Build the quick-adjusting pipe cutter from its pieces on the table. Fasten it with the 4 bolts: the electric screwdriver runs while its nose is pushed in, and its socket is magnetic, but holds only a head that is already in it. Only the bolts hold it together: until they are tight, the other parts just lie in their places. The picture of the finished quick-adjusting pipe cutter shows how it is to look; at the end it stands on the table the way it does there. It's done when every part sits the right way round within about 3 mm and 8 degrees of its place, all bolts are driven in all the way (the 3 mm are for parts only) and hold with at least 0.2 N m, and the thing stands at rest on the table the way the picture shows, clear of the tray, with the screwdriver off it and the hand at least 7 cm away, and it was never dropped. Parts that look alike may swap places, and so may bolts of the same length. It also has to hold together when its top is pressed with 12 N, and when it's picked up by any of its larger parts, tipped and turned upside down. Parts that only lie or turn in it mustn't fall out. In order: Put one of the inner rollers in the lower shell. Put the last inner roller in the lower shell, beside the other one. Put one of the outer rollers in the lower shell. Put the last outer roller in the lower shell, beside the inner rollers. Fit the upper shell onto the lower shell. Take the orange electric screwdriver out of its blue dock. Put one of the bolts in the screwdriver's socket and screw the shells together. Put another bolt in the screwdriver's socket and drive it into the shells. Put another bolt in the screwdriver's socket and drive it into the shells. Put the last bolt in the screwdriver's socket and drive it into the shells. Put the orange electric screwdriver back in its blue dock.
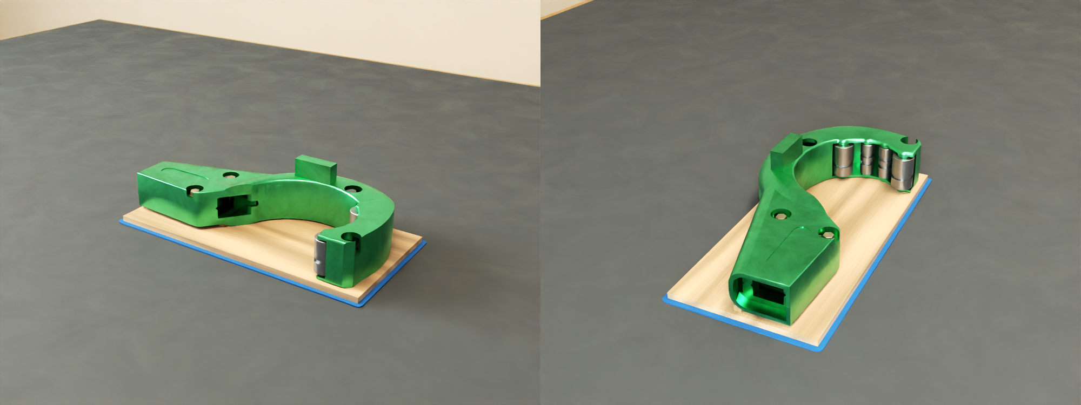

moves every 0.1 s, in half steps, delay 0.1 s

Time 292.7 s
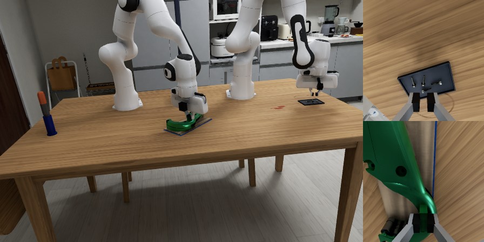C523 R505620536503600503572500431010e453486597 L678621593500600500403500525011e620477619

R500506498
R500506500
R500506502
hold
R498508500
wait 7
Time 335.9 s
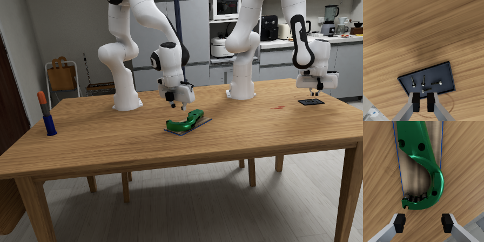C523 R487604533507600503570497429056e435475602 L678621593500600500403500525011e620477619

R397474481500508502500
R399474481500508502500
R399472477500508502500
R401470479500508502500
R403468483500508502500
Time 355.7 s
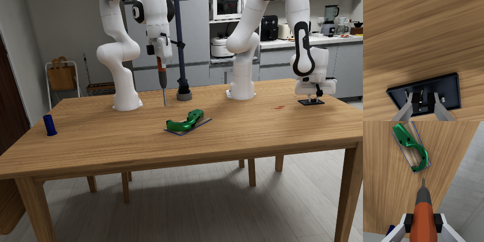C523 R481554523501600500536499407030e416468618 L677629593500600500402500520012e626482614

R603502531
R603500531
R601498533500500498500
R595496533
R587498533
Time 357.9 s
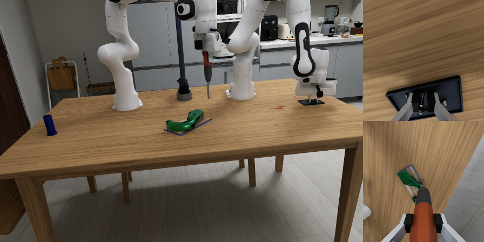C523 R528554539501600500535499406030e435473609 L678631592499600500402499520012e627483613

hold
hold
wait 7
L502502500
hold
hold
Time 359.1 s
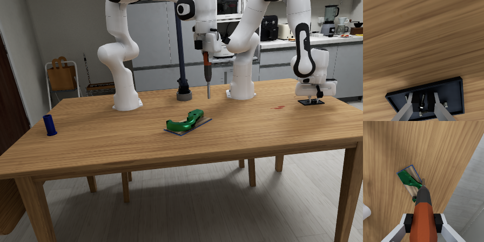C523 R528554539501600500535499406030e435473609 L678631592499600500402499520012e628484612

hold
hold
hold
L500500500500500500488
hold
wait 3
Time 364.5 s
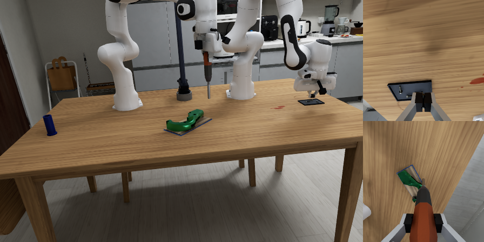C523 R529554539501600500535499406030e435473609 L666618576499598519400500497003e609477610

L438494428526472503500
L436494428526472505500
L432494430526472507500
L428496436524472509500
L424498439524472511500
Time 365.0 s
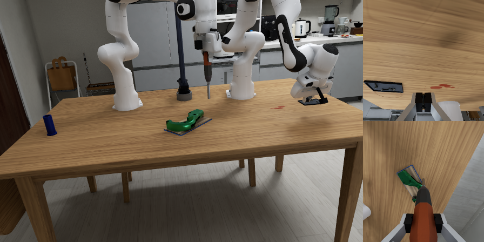C523 R528554539501600500535499406030e435473609 L648616557487591540405500470003e602482599

L422494441524472511500
L418490443524472513500
L416488449524472513500
L413488457522472515500
L407490459521472517500
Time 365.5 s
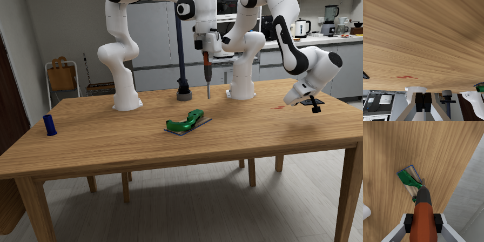C523 R529554539501600500535499406030e435473609 L625613544467578553415500447003e599489590

L405492463519470519500
L401496467519470521500
L403498469517470521500
L403498473517470521500
L403496479517470523500
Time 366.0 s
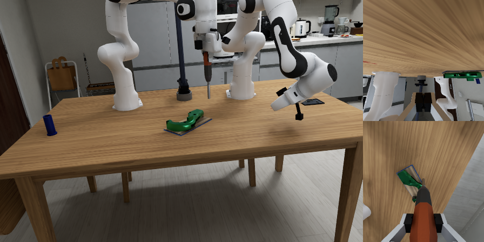C523 R528554539501600500535499406030e435473609 L599612535442561553433500426003e597494584

L400496489515470523500e490508492
L396494495513468522500
L392492496511468524500
L396492501511470524500
L398492505511470524500
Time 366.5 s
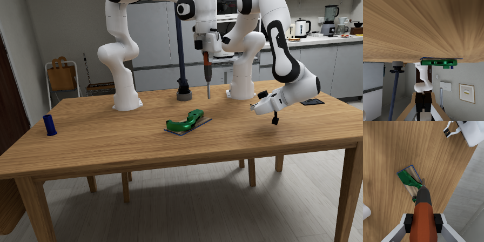C523 R528554539501600500535499406030e435473609 L571610534418540542454500411003e595495583

L400492507509468524500
L402494505507468526500
L406494503505472524500
L414494503503476518500
L422496505502482514500
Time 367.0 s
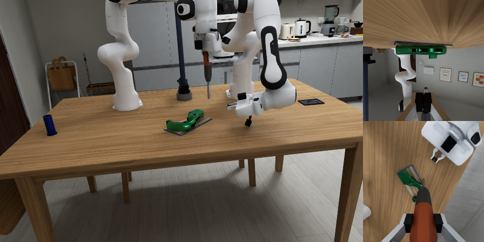C523 R528554539501600500535499406030e435473609 L545608535404519522478500403003e592495584

L432500508500488508500
L442506510500492504500
L450504510
L458504509
L470500505e482498503
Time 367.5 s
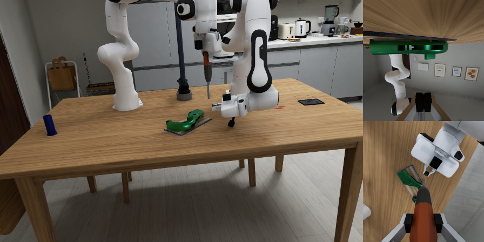C523 R528554539501600500535499406030e435473609 L529608537402514516483500401003e587494584

L482498503
hold
hold
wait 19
R500500500
R498506498
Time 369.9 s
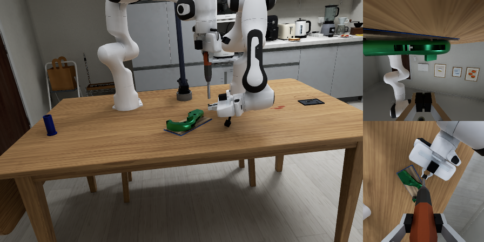C523 R529554539501600500535499406030e435473609 L527608538402514516484499401003e585494584

R496514496
R494518494
R496520496
R500516496500502500500
R500512498
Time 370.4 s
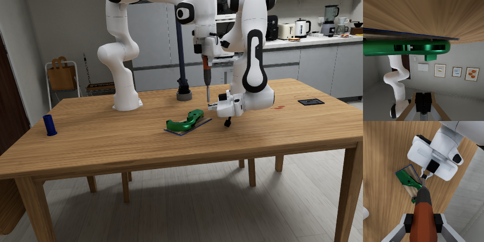C523 R528559538501600500534500406030e436474608 L527608538402514516484499401003e585494584

R500506500
R500504500
R500502500
R500502500
hold
R502502504
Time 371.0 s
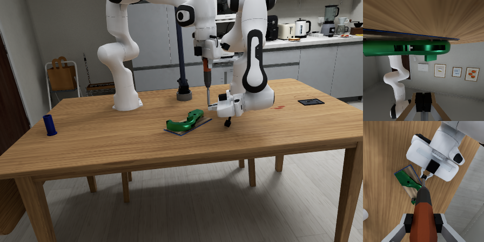C523 R528560538501600500534500406030e436474608 L527608538402515516484499401003e585494584

R500502506
R500502508
R496502504
R496502500
R496502496
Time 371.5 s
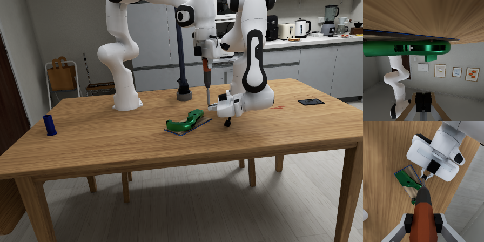C523 R527561538502600499534499406030e435473608 L527608538402515516484499401003e585494584

R498502494
hold
R502502498
R502502500
R504504502
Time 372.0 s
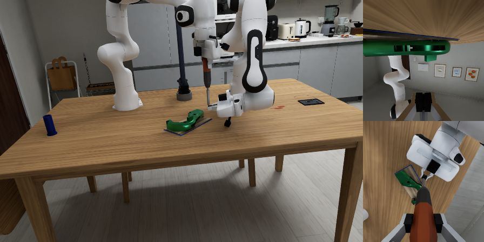C523 R528561538501600500534500406030e436474608 L527608538402515516484499401003e585494584

R502506502
hold
R500508500
R500510500
R502510502
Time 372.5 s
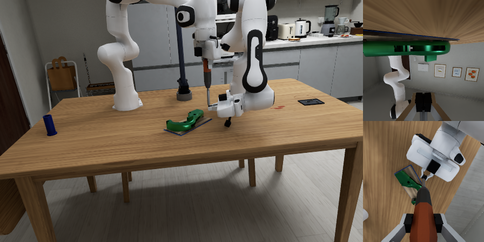C523 R528561538501600500534500406030e436474607 L527609538402515516484500401003e585494584

R502510502
R502512500
hold
R498502500
R498492500
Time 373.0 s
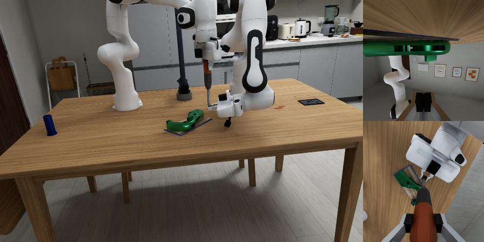C523 R528563538501600500534499406030e437474607 L527608538402515516483499401003e585494584

hold
hold
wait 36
L500500500500500500515
L500500500500500500513
hold
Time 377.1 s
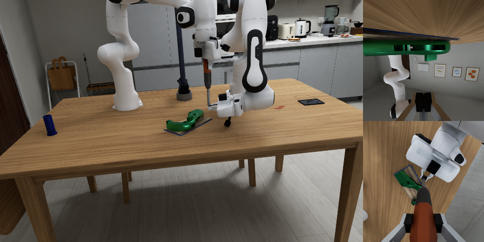C523 R528562538501600500534499406030e436474607 L527608538402514516484499401008e585494584

hold
L502500500
L512500498
L526498497
L546498494
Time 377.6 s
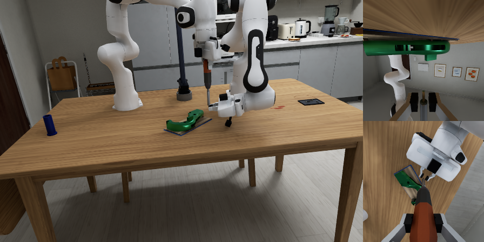C523 R528562538501600500534500406030e436474607 L530608538402515516484499401016e586494584

L566498490500500498505
L586500487498496492500
R498498502 L598500487498494486500
R492500510 L604504491499494480497
R479500521 L606506493497492476500
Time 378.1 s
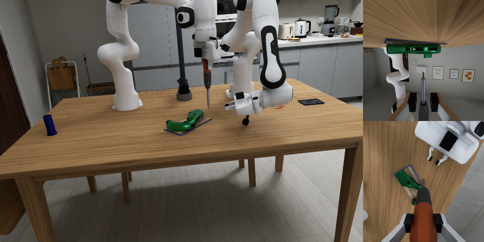C523 R527562538501600500534500406030e436474607 L550608535403522513487500401021e592492586

R465502535 L606506495497492476500
R454504547 L606506495497490474500
R448508552500500502500 L604508497499490472500
R452510550 L602506501499490472500
R461516539 L604504509499492472500
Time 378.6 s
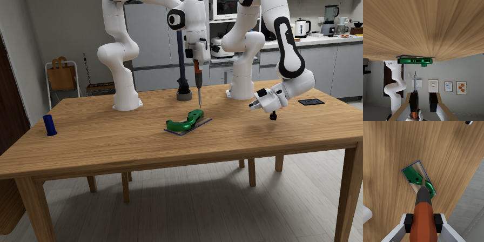C523 R516564551501600499534499406030e426469617 L581610534411546503496500400018e598486593

R471522527 L606502515499490472500
R482530513 L605500519499490472500
R492530506 L605500523501490470500
R498524500 L607500532503490470500
R500514500 L605502537503490470500
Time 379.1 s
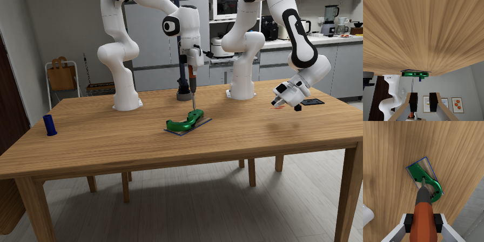C523 R512572554501600500534499406030e425469618 L609610540426567495506499400018e602481601

R500506500 L601506545503490472500e503486524
L596506549503490472500
L592506553503490470500
L588504559505490468500
L584504567505490470500
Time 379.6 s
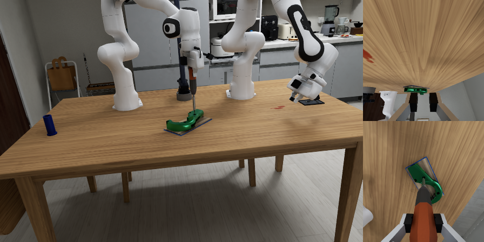C523 R512573554501600500534500406030e425469618 L635612553447584491515499401018e604477608

L584504571505490470500
L580504575507490468500
L573504580509490468500
L567504584509490468500
L563506588509490470500
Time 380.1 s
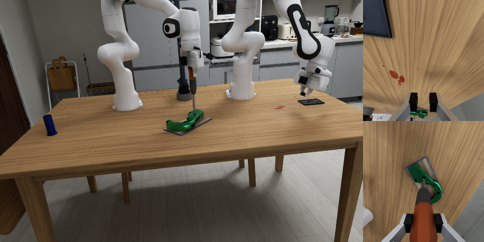C523 R512573554501600500534500406030e425469618 L654612571469595492524499403018e606474615

L561506588509490470500
L559506584509490470500
L553508578509490472500
L544514565509492478500
L531528545507494484500
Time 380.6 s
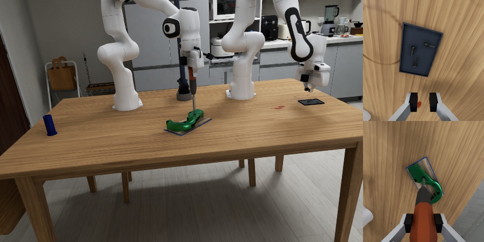C523 R511573554501600500534499406030e425469618 L671614595496600497533499406018e608473621

L515536525504496490500
L506532510
L502520502
hold
hold
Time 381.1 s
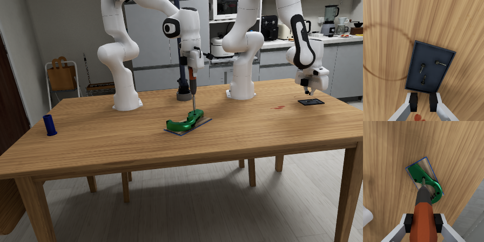C523 R512573554501600500534499406030e425469618 L673620598500600499535499406018e612477613

hold
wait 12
R500500500
R500502498
R500506498
R500506498
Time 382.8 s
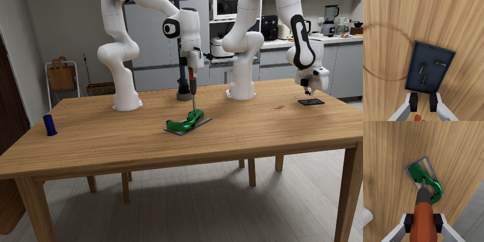C523 R512573554501600500534499406030e426469618 L673620598500600499535499406018e612477613

R500508498
R500506498
hold
R500500500
R500502500
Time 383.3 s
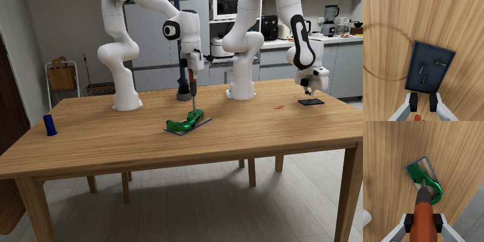C523 R512575554501600500534499406030e426469617 L673620598500600499535499406018e612477613

hold
R500502498
R500506498
R500508500
R500498500500500500500
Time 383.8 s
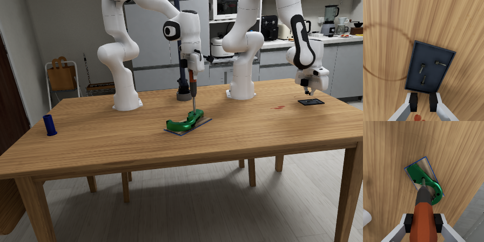C523 R512576554500600500534500406030e427469616 L673620598500600499535499406018e612477613

hold
hold
hold
hold
hold
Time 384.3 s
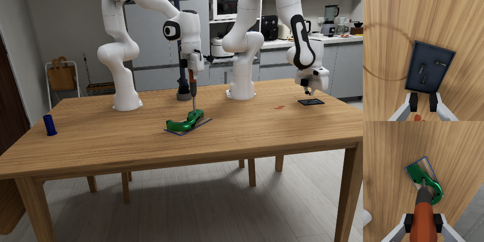C523 R512575553501600500534500406030e427469617 L673620598500600499535499406018e612477613

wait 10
R498498502498500500500
R500494502
hold
R500496502
hold
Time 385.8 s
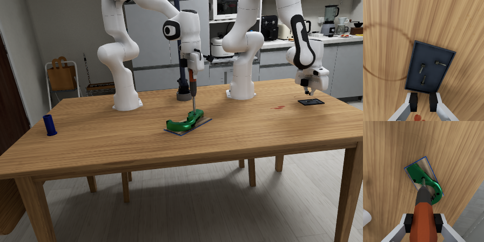C523 R512575554500600499534499406030e426469617 L673620598500600499535499406018e612477613

R500500502
hold
R500502500
R500504500
R500504500
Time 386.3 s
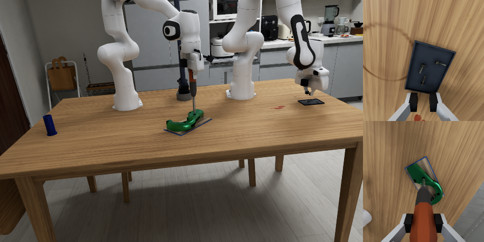C523 R511575554501600499534499406030e426469617 L673620598500600499535499406018e612477613

R500504500
R500504498
R500506498
R500506498
R500506500
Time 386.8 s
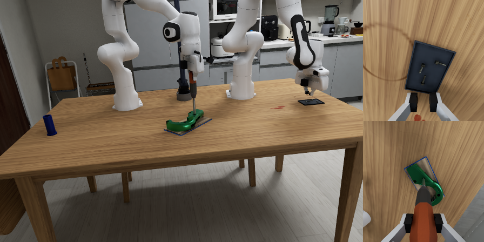C523 R511577554501600500534499406030e427469616 L673620598500600499535499406018e612477613

R498506500
R498506500
hold
R500498500
hold
hold
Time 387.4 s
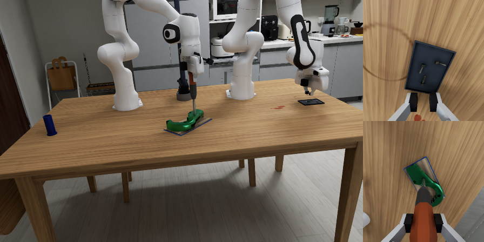C523 R511578554501600500534499406030e427470616 L673620598500600499535499406018e612477613

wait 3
R500500500
R500504500
R500508500
R500510500
hold
R498508500
R498510500
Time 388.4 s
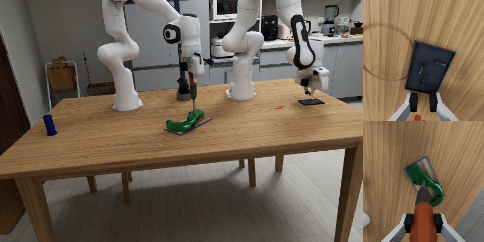C523 R512579554500600500534500406030e428470615 L673620598500600499535499406018e612477613

R498510500
R498510500
R498512500
hold
hold
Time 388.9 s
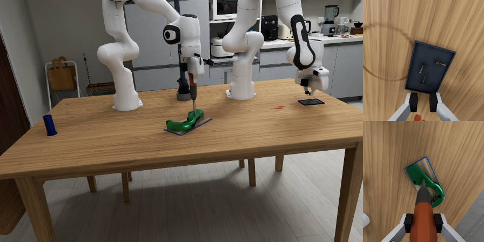C523 R512580554501600500534500406030e428470615 L673620598500600499535499406018e612477613

R498512500
hold
hold
hold
hold
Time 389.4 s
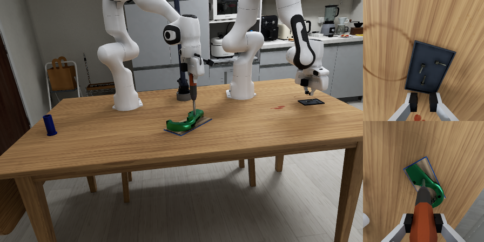C523 R512580554501600500534500406030e428470615 L673620598500600499535499406018e612477613

R498512502
hold
hold
R498512500
hold
